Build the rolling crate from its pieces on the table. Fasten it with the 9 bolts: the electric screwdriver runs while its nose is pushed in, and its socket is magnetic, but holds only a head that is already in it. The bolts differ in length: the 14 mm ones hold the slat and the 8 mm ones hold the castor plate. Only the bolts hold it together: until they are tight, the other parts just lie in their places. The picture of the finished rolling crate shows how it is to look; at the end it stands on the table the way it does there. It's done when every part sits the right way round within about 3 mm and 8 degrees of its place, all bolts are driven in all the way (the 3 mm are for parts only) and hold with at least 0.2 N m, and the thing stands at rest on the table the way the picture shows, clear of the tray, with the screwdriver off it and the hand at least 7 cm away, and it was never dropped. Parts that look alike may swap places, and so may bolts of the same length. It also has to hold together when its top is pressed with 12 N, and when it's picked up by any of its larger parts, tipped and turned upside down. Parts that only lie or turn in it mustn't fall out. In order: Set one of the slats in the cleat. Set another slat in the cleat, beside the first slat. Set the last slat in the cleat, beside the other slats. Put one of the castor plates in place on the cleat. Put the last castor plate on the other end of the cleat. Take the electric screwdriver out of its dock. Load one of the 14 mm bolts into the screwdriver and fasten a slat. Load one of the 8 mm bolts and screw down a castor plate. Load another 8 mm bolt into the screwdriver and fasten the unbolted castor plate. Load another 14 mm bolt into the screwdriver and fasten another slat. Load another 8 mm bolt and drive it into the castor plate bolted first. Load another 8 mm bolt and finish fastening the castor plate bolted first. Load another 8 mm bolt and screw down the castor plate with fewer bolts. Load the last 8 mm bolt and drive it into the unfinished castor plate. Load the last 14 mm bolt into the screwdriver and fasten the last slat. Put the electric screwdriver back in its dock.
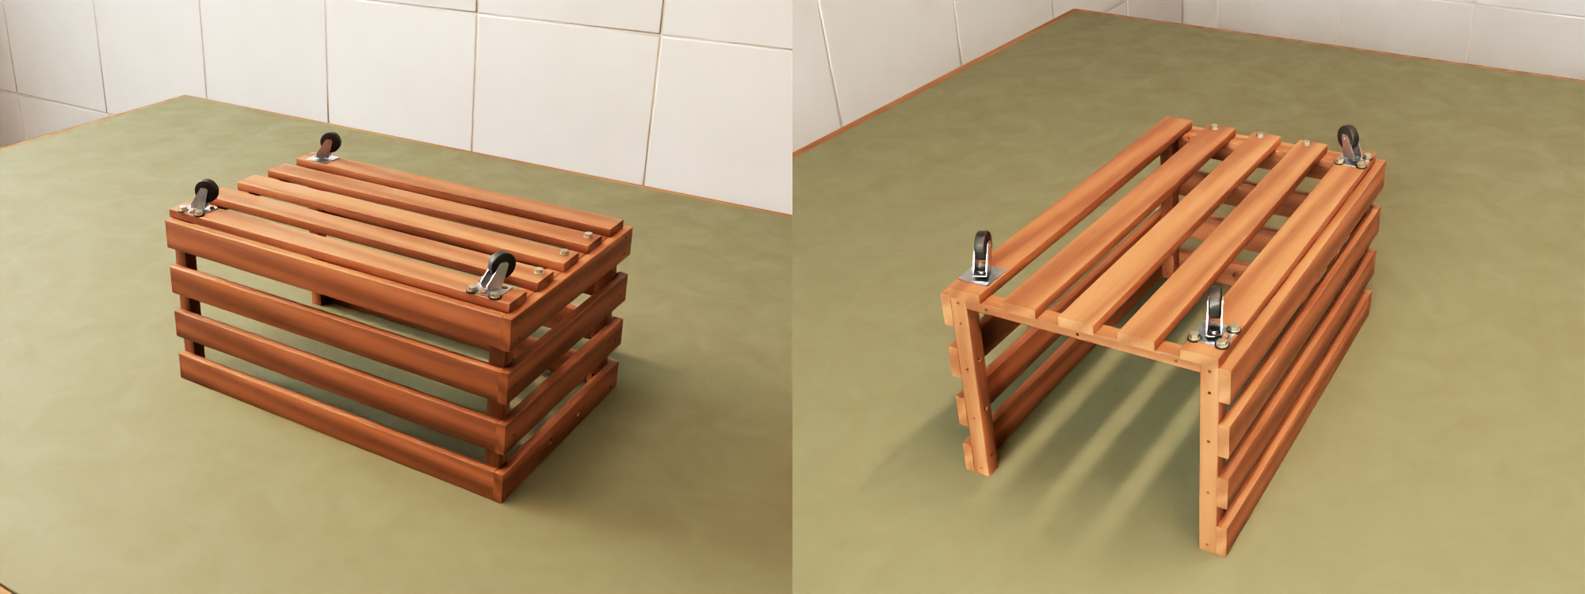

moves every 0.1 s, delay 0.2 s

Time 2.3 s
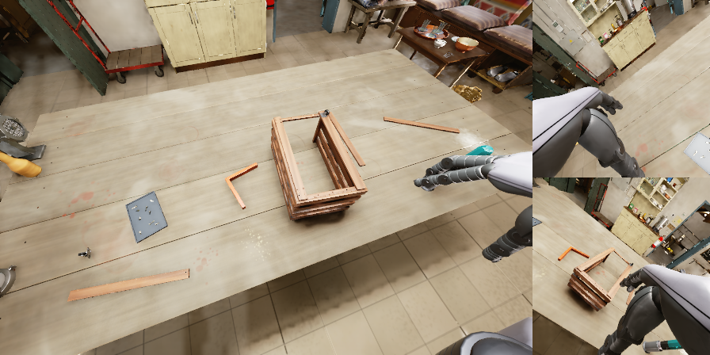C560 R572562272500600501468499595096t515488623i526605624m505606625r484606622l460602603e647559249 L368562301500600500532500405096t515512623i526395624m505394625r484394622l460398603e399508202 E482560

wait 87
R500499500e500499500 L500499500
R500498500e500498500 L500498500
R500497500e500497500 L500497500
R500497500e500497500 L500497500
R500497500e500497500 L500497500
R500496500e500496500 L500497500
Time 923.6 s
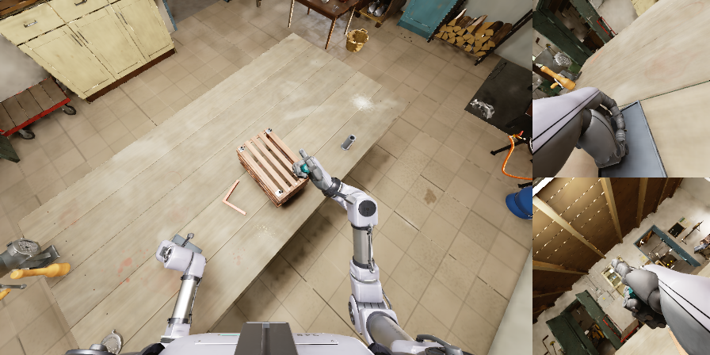C569 R518617298401496485488467594000t568594580i521532566m505529560r490527556l473538570e577648204 L402714246498600493596500472000t515461608i521448609m505456568r488459560l473462555e439640165 E500569

Li500496501
Lt500501501i500499501
hold
Lt500499500
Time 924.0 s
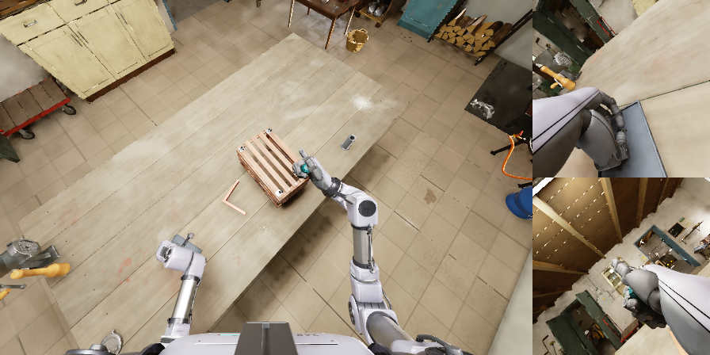C569 R518617298401496485488467594000t568594580i521532566m505529560r490527556l473538570e577648204 L402714246498600493596500472001t515466608i522444609m505456568r488459560l473462555e439640165 E500569

Li500501500
hold
L500499500t500499500
L501496500
L500492499i500498500m500500502r500500501l500500501
L500489497m500500504r500501503l500501503
L498487493t500500501m500500505r500501504
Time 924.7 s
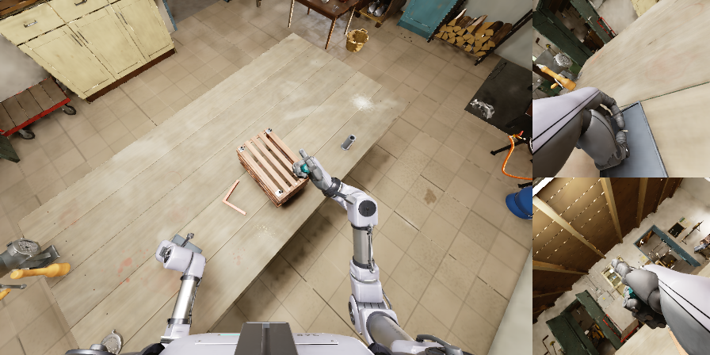C569 R518617298401496485488467594000t568594580i521532566m505529560r490527556l473538570e577648204 L403713246498600493596500472000t515464608i522445609m505456568r488459560l473462555e439640164 E500569

L497485489t500501501i500499501r500501504l500501503
L496485486m500500502r500500503l500500502
L496488487m500500501
L496493491m500500501
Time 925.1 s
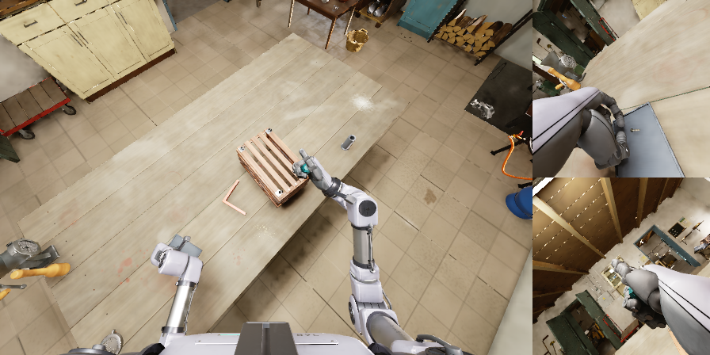C569 R518617298401496485488467594000t568594580i521532566m505529560r490527556l473538570e577648204 L402707242498600493596500472000t515465609i522442609m505457573r489460565l473463558e437637160 E500569

L498497496
hold
hold
hold
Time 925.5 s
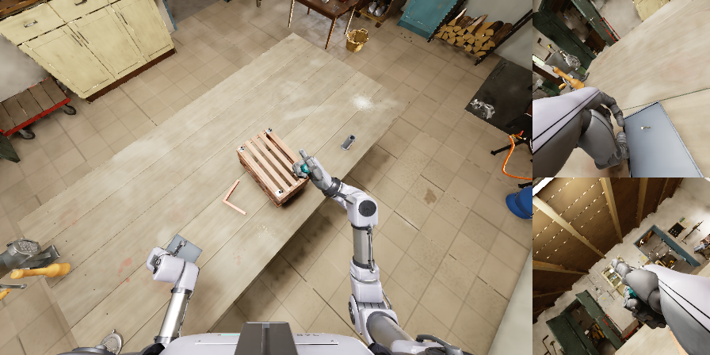C569 R518617298401496485488467594000t568594580i521532566m505529560r490527556l473538570e577648204 L401705239498600493596500472001t515465609i522442610m505457574r489460566l473462559e434634156 E500569

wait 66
L500500500500501500500
L500500500500504500500
L500500501500509499500
L500500502500515498500
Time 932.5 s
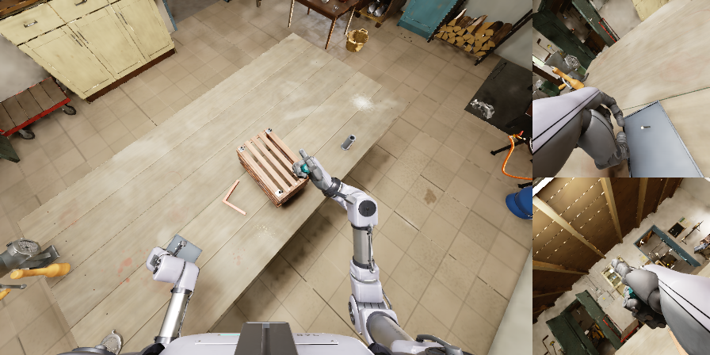C569 R518617298401496485488467594000t568594580i521532566m505529560r490527556l473538570e577648204 L401705239498600493596500470001t515465609i522442610m505457574r489460566l473462559e434634156 E500569

L500500503500521497500
L501500503499525496500
L502500503499528496500
L501500503499529496500
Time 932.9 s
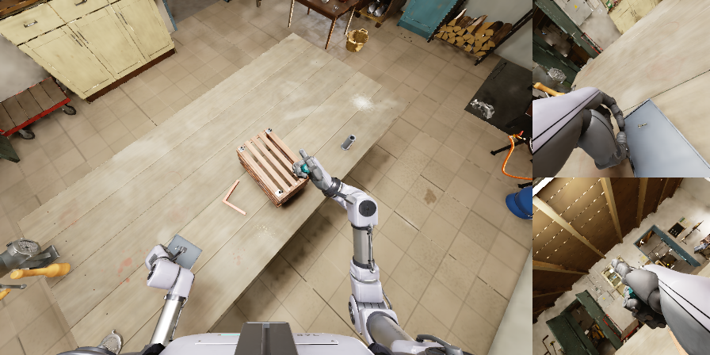C569 R518617298401496485488467594000t568594580i521532566m505529560r490527556l473538570e577648204 L401705239499600493585497448001t515465609i522442610m505457574r489460566l473462559e429631153 E500569

L501500503499529495500
L501499504500528495500
L501499504500529496500
L502500503499529496500
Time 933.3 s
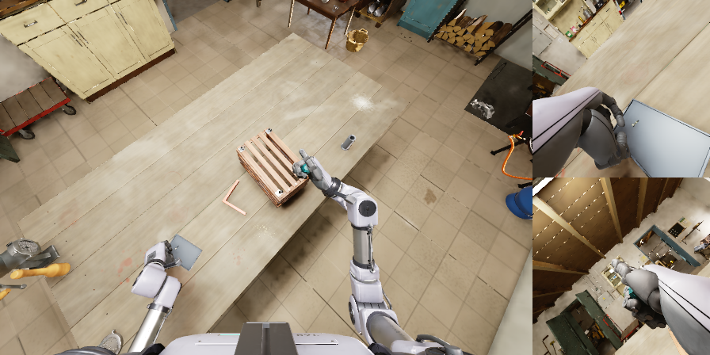C569 R518617298401496485488467594000t568594580i521532566m505529560r490527556l473538570e577648204 L402705241502600490555491417001t515465609i522442610m505457574r489460566l473462559e417623150 E500569

L501500503499528495500
L501500503499529495500
L501500503499528496500
L501500503499528496500
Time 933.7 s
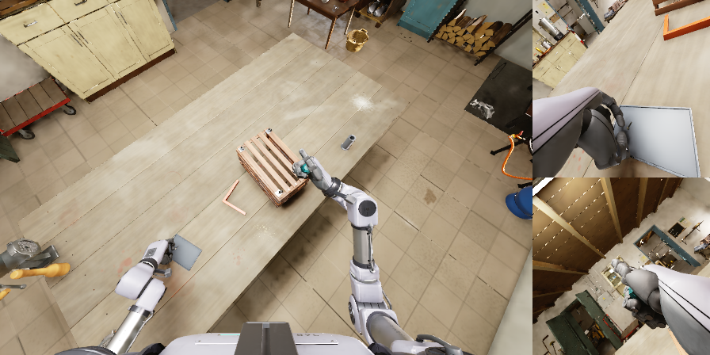C569 R518617298401496485488467594000t568594580i521532566m505529560r490527556l473538570e577648204 L402705242503599488515488402001t515465609i522442610m505457574r489460566l473462559e402615152 E500569

L501500503499528496500
L500500504499529496500
L501500504499529495500
L501500504498529495500
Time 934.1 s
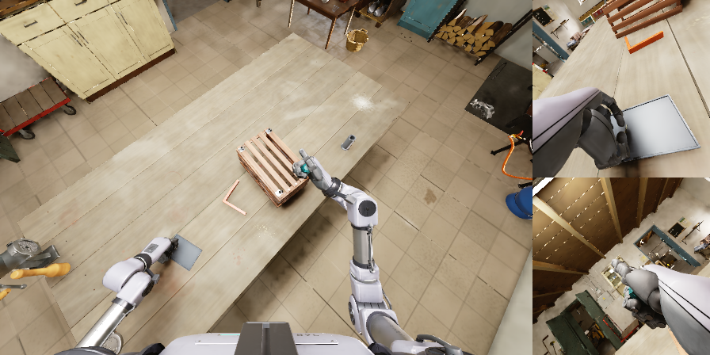C569 R518617298401496485488467594000t568594580i521532566m505529560r490527556l473538570e577648204 L403705243503599485473487405001t515465609i522442610m505457574r489460566l473462559e389608160 E500569

L501501503498529496500
L502501504498529496500
L502500503498529496500
L502500504499529495500
